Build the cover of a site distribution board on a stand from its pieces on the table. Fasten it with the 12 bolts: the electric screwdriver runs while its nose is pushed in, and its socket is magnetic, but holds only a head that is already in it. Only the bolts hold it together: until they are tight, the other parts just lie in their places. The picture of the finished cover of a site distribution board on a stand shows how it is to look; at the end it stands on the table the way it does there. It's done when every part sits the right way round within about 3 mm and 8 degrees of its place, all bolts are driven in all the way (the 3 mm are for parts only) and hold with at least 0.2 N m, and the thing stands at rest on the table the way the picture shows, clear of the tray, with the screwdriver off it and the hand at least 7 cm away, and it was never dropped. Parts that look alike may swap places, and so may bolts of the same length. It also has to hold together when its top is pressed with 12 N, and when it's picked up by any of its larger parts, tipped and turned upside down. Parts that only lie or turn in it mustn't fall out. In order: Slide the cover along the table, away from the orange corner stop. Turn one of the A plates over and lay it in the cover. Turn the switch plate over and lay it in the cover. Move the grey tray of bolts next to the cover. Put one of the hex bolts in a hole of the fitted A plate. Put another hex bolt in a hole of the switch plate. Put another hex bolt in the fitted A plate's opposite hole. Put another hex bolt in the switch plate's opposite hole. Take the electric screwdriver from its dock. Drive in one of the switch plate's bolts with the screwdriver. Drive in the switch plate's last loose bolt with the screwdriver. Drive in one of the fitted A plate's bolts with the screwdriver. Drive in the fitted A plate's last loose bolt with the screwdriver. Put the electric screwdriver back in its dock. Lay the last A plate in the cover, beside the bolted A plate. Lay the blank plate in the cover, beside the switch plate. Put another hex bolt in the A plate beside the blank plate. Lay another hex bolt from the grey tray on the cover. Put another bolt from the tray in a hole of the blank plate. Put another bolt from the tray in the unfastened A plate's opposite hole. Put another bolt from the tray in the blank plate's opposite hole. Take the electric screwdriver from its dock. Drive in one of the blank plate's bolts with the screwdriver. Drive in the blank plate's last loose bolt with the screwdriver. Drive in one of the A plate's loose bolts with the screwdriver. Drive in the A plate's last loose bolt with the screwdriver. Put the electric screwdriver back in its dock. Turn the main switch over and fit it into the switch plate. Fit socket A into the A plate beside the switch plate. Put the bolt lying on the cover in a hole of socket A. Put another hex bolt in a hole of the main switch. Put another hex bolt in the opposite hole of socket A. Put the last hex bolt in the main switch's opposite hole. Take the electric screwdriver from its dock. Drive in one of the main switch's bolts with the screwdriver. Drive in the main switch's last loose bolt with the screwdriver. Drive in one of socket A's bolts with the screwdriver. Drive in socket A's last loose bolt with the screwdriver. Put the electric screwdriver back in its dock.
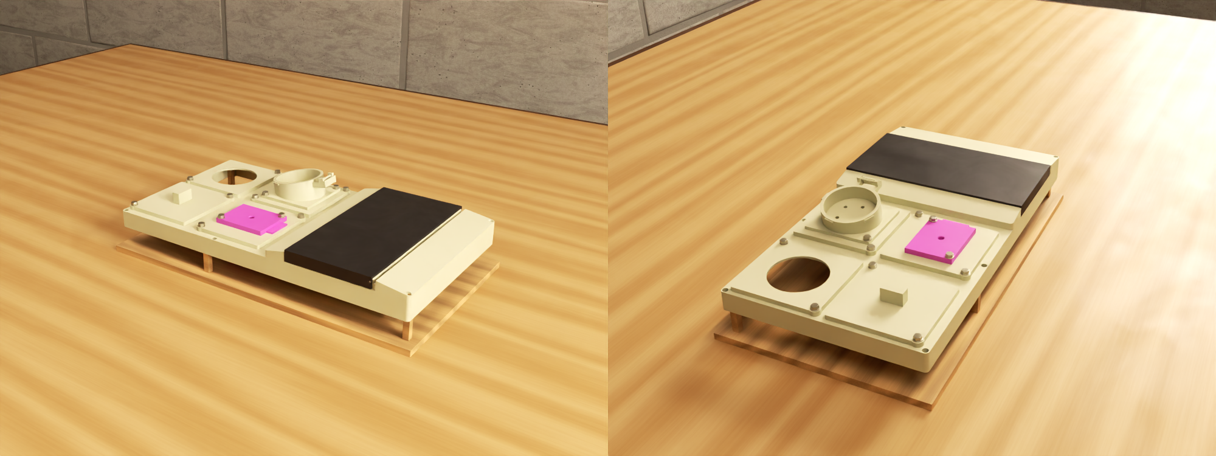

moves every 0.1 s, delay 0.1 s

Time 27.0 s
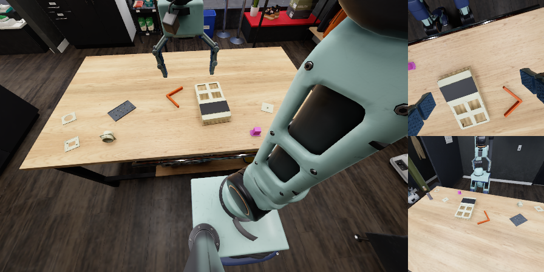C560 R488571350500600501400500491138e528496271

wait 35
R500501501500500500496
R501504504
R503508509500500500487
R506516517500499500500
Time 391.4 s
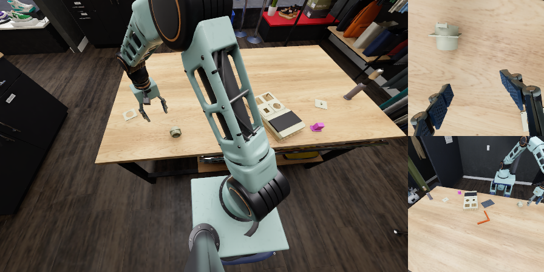C560 R440637361500600501417500444085e496519313

B500526500
B500524500
B500522500
B500521500
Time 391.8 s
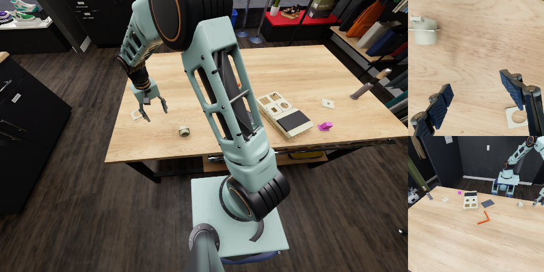C560 R440637361500600501417500444085e495519313

B500519500
B500517500
B500515500
B500513500
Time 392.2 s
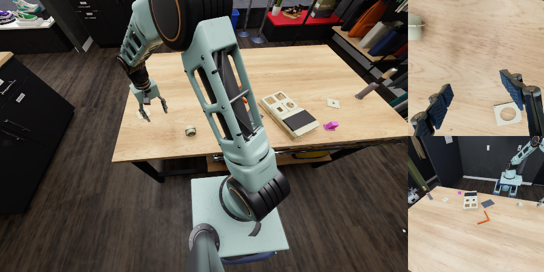C560 R440637361500600501417500444085e496519313

B500511500
B500509500
B500507500
B500505500
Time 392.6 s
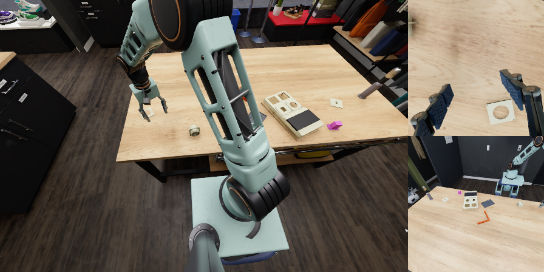C560 R440637361500600501417500444085e496519313

hold
hold
hold
hold
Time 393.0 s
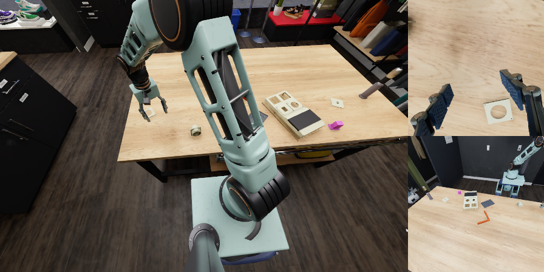C560 R440637361500600501417500444085e497519313

hold
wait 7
R498501501
R495503504
R488505509
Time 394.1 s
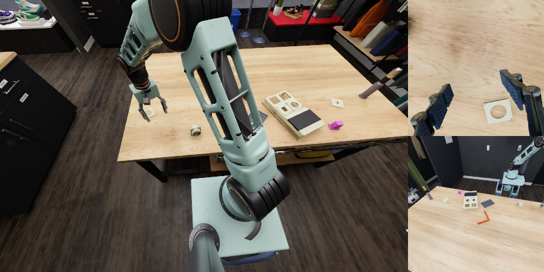C560 R439637362500600501417500443085e496519313

R480509516
R474513520500499500500
R470514523
R468514524
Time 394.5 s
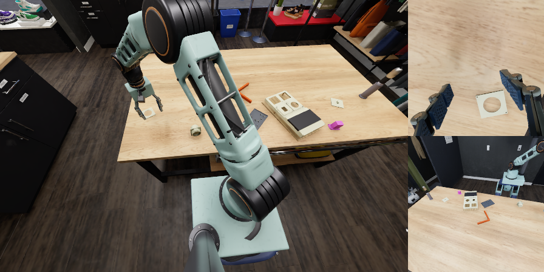C560 R431641368500600500418500443085e490527318

R467515525
R469516524
R472514522501499501500
R477512518
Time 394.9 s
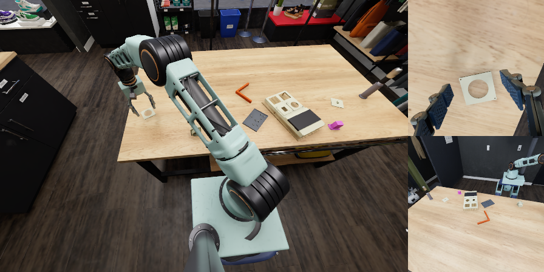C560 R416648379501600500418500443085e480545325

R484508512
R491504507
R496501503
hold
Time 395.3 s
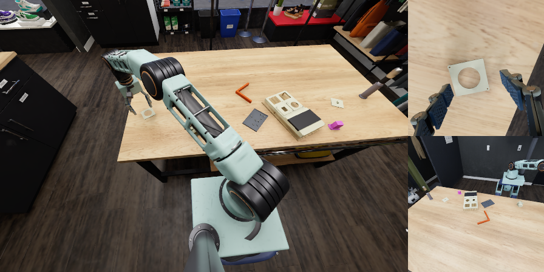C560 R410651384500600500418500442085e474559327

hold
R500500500500500500500
hold
hold
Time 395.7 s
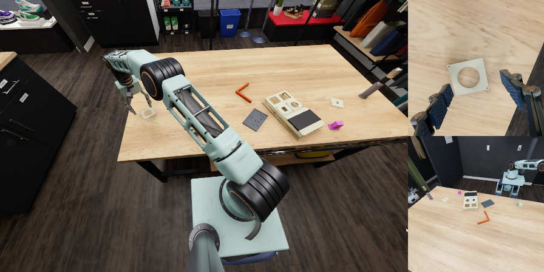C560 R410651384500600500418500442085e474559327

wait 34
R501503501
R503506503500501500500
R505511504500502500500
R506514504500503500500
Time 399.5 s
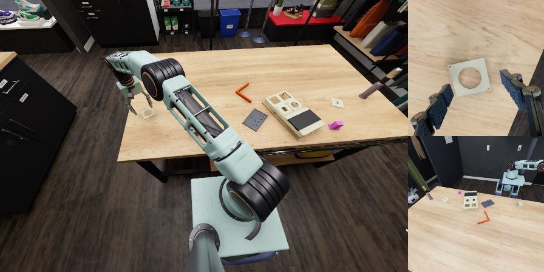C560 R411653385500600500418500443085e474560328

R506515504500503500500
R504514504500503500503
R503512503500502500503
R502509501500500500496
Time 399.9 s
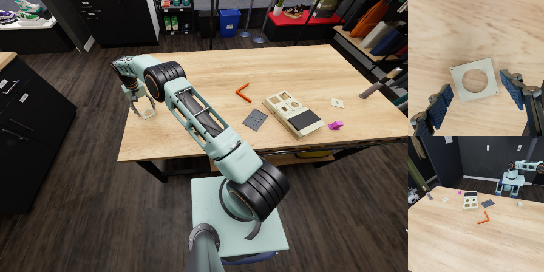C560 R413659386500600500415500447089e475563329

R501505500
R500504500
R499503500
hold
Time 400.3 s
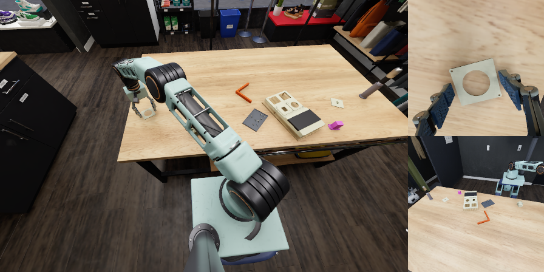C560 R413661387500600500416500446082e475564330

R500500500
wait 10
R500500500500500500488
hold
hold
hold
hold
hold
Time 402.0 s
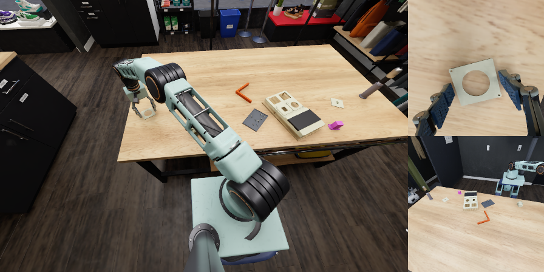C560 R413662387500600500416500446078e475564329

hold
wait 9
R500498500
R500494500
R501487500
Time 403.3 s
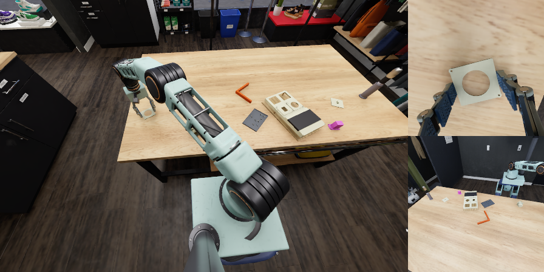C560 R413662387500600500416500446073e475564329

R504481500
R513480500
R525485499500501500500
R536490499
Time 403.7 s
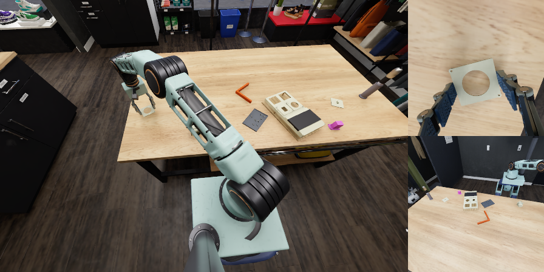C560 R416654387500600501416500446073e477557329

R545494499
R549496499499501499500
R550495500
R549494499499501499500
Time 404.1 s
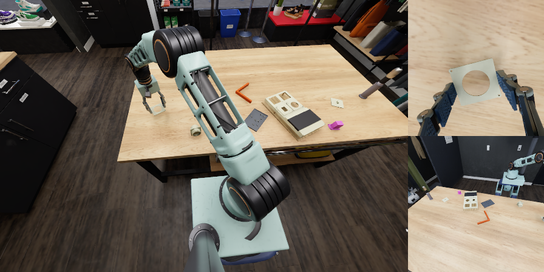C560 R434651386500600501415500447073e488541329

R548494498
R549495499500501500500
R550495500
R551495499500501499500
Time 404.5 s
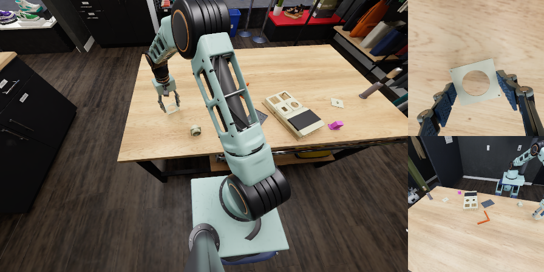C560 R455649386499600501414500448073e501530327

R549495498499501499500
R549496498499501499500
R550495498
R549495497500501500500
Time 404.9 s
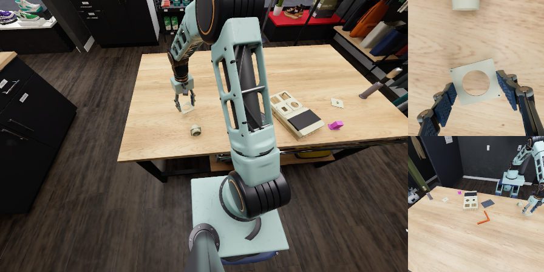C560 R477647385500600501414500450073e512522325

R548496497
R549496497499501499500
R549496497499501499500
R548496498500501499500
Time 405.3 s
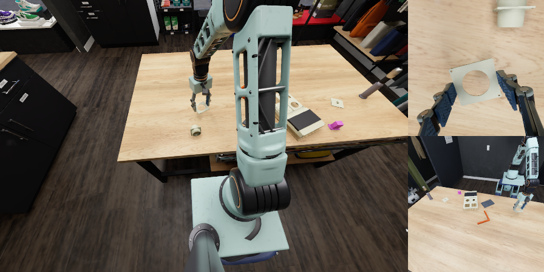C560 R496645384500600501413500451073e523517322

R549497498
R550496499500501500500
R551495499
R549495499500501499500
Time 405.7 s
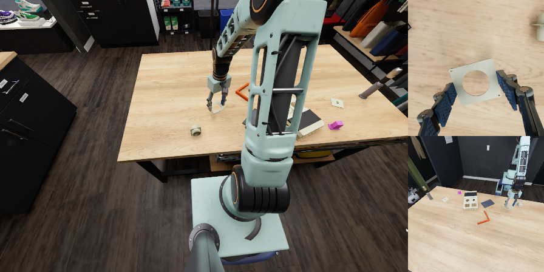C560 R521643383500600501412500452073e533514319

R549496499
R550496498499501499500
R549495498499502500500
R549495498
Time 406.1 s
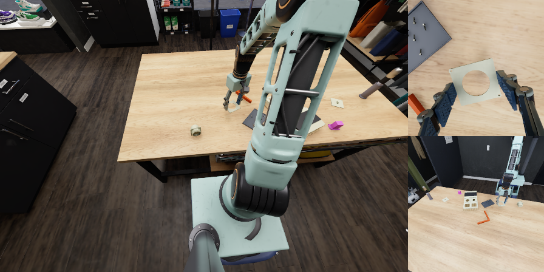C560 R543641383500600500412500453073e542513316

R550496498
R550497497500501499500
R550496497
R548495497501501500500
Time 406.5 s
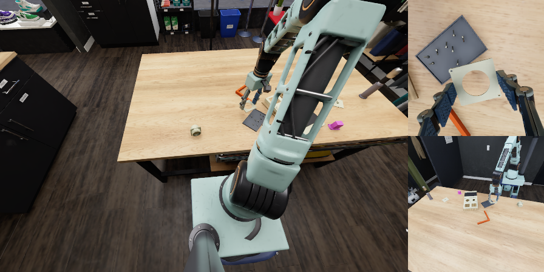C560 R565639382500600500411500455073e551514315

R549495497
R548496498500501500500
R545497498
R534497499500501499500
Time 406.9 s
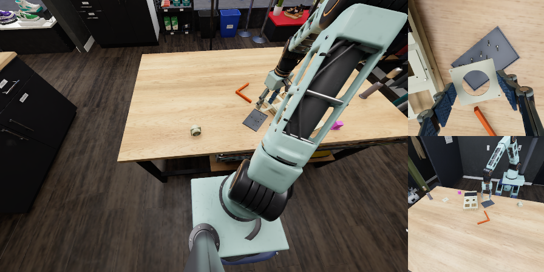C560 R583637381500600501410500455073e560516314

R523498499
R510499499
R503499500
hold
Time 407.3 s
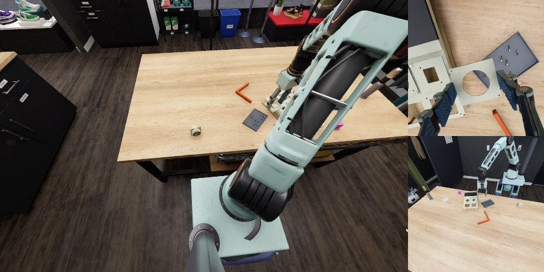C560 R596637380500600500410500457073e564518314

hold
hold
hold
B500495501
B500486503
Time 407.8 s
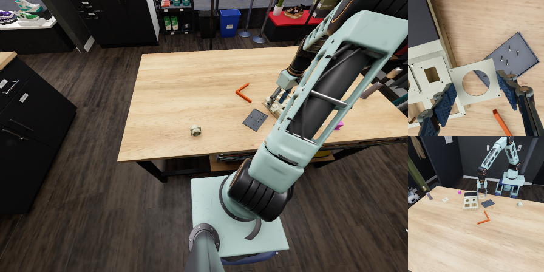C560 R597636380500600500410500456073e564518314

R501501500 B499479504
B499476505
B499478504
B499484503
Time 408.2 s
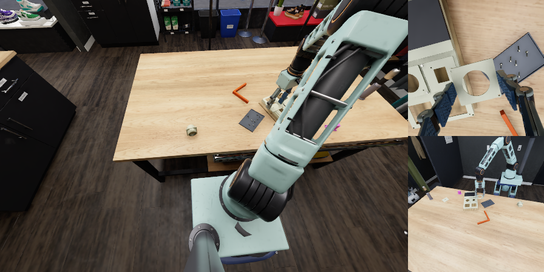C560 R597637380500600500410500456073e566518314

B500493502
hold
hold
hold
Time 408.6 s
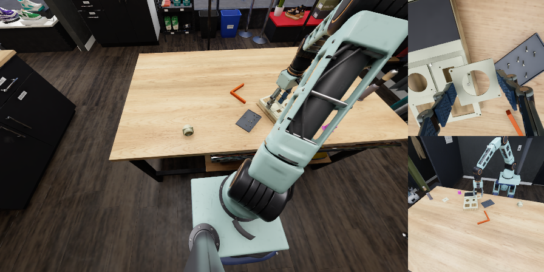C560 R597636380500600500410500456073e564518314

hold
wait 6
R501500501
R503501505
R507502510
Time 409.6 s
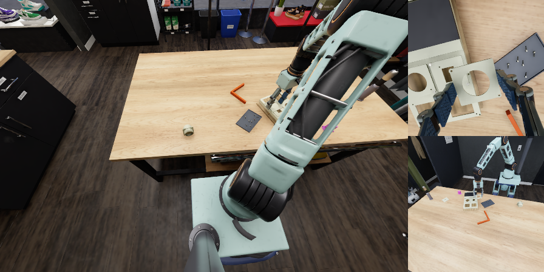C560 R597636381500600501410500456073e565518314

R512504520
R517505529
R520506534500501500500
R521506535
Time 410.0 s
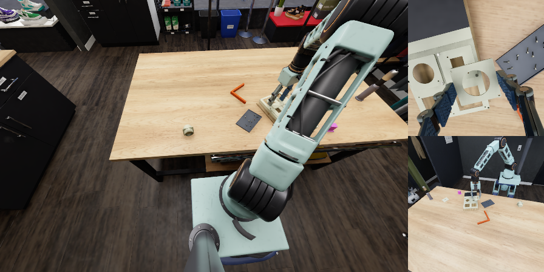C560 R601637387500600500410500457073e568525320

R521506537
R522507536501500500500
R520509533
R518510529501501500500
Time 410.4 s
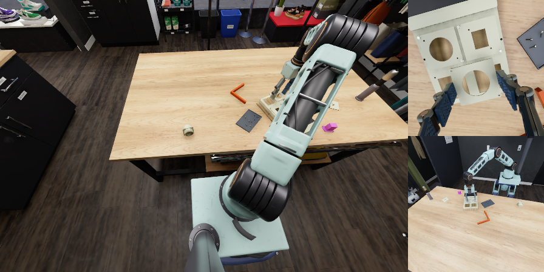C560 R610640403499600499410499457073e574542331

R512513519
R507515509
R503512504
R501507502
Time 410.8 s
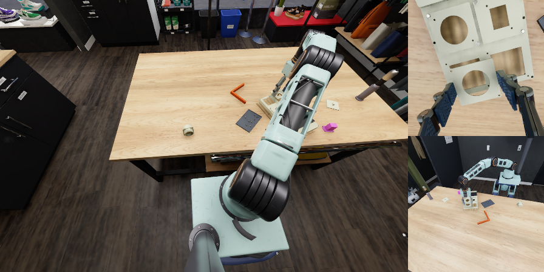C560 R616646413499600500409499458073e577558337

hold
hold
hold
R500500500
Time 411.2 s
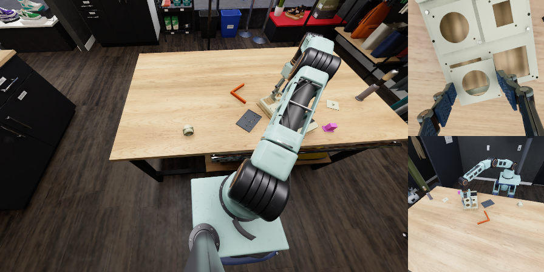C560 R617648413499600500409499458073e577559338

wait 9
R502501499
R504503498
R505503498
R505503498
R504503498
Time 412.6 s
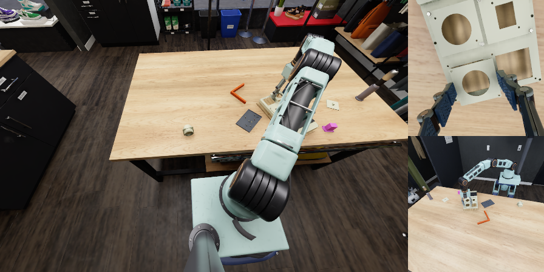C560 R618649413499600500409499458073e577560337

R504503499500500499500
R504503499
R503503499
R502503500
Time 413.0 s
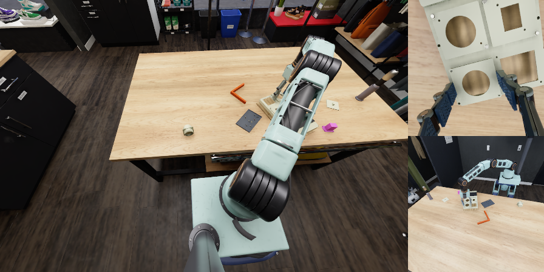C560 R620650412500600500409500458073e578561337

R500502500
R499502500
R499503500
R500500500
